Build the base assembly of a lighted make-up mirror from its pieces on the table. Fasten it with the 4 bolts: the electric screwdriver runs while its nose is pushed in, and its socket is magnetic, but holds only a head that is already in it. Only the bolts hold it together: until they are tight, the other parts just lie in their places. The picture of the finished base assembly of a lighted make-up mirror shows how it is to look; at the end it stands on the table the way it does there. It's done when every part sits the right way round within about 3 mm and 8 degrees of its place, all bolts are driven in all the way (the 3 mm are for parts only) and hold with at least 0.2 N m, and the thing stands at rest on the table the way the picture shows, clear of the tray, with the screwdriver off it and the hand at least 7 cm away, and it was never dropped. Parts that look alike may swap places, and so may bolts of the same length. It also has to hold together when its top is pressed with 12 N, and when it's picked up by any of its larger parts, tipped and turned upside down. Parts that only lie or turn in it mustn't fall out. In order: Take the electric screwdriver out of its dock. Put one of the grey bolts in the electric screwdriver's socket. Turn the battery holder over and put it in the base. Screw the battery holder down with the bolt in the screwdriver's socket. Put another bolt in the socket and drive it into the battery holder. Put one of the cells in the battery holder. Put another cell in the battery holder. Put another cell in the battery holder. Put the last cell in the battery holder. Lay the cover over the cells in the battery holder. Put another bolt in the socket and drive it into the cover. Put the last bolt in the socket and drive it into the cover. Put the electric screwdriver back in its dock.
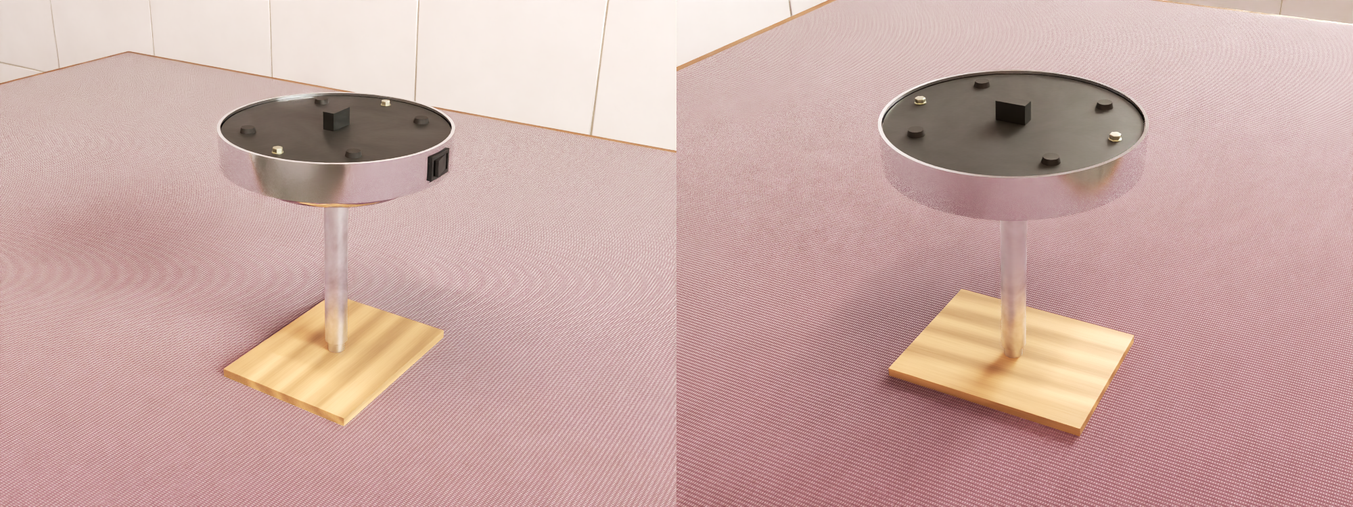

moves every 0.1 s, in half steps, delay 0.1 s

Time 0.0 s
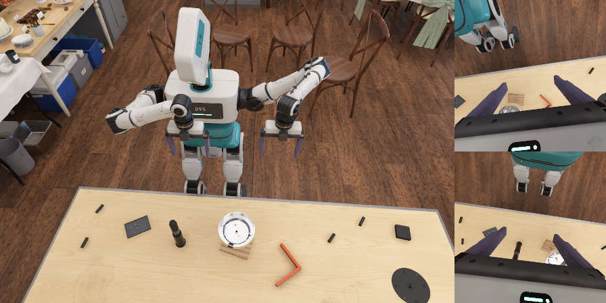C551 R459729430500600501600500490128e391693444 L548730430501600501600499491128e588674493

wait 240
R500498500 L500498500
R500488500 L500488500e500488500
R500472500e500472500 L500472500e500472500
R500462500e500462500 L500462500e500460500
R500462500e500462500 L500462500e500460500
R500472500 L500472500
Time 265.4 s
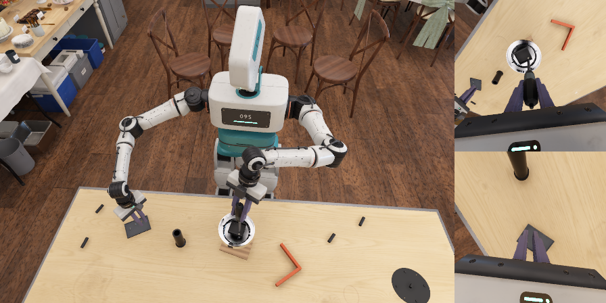C551 R393804389510599496430504429013e388726467 L505736363484596476580499440030e586694401

R434526508508568509500
R446522508505558508500
R460516508503542508500
R473508505500526504500
hold
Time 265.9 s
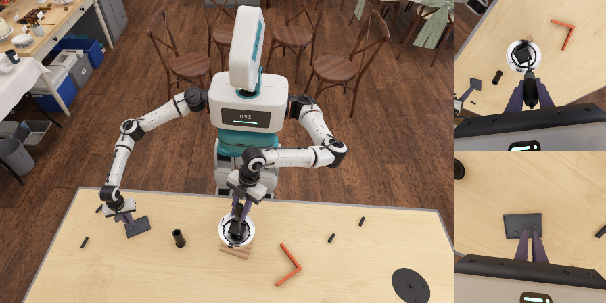C551 R377811392501600499402501481010e389728466 L505736363484596476580499440030e586694401

R498500501498502501503
R500500500499500503503
R500500500501500502503e498492497
R502500499500498500503
R500498500500500500496
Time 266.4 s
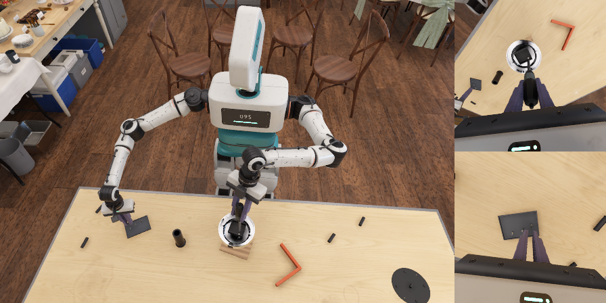C551 R375811393499600499401499486013e389728465 L505736363484596476580499440030e586694401

hold
hold
hold
hold
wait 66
R500504500
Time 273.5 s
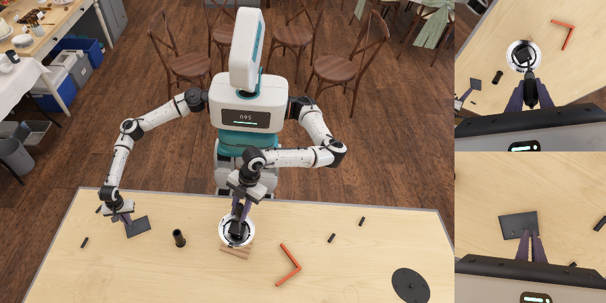C551 R375811393499600499401499486007e389727465 L505736363484596476580499440030e586694401

R499514498
R500524496499498498500
R499524494
R500520496
R502514496
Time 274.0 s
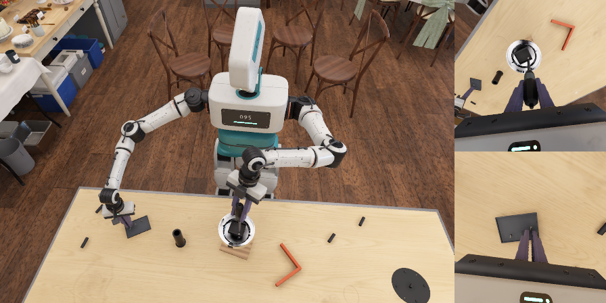C551 R375816392500600499401500485007e390729464 L505736363484596476580499440030e586694401

R502510499
R500510500
R500510500
R501506502
hold
